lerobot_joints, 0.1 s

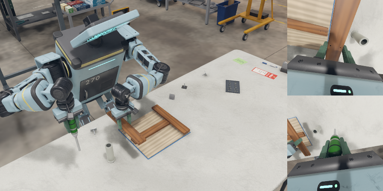R joints 128 60 -79 103 -79 110 -134, 471 -341 332, 0 0 -100, 0 -100 0, 31. L joints 106 1 -79 87 79 -100 83, 453 -72 173, 0 0 -100, -1 -100 0, 46. Torso joints 414. Base. Camera 1339 -584 1122, -65 47 -60, 61 79 -4
{"right_j1.pos": 127.8, "right_j2.pos": 59.8, "right_j3.pos": -78.5, "right_j4.pos": 103.1, "right_j5.pos": -78.8, "right_j6.pos": 109.5, "right_j7.pos": -134.3, "right_grip.pos": 28, "left_j1.pos": 105.9, "left_j2.pos": 1.0, "left_j3.pos": -79.2, "left_j4.pos": 86.7, "left_j5.pos": 79.2, "left_j6.pos": -99.8, "left_j7.pos": 83.2, "left_grip.pos": 42, "t1.pos": 413.8, "forward.pos": 0.0, "left.pos": 0.0, "turn_left.pos": 0.0}

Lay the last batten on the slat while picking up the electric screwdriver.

{"right_j1.pos": 127.9, "right_j2.pos": 59.7, "right_j3.pos": -78.5, "right_j4.pos": 103.3, "right_j5.pos": -78.7, "right_j6.pos": 109.7, "right_j7.pos": -134.0, "right_grip.pos": 0, "left_j1.pos": 105.9, "left_j2.pos": 1.2, "left_j3.pos": -79.2, "left_j4.pos": 87.0, "left_j5.pos": 79.2, "left_j6.pos": -99.8, "left_j7.pos": 83.3, "left_grip.pos": 33, "t1.pos": 413.9, "forward.pos": 0.3, "left.pos": -7.0, "turn_left.pos": 0.1}
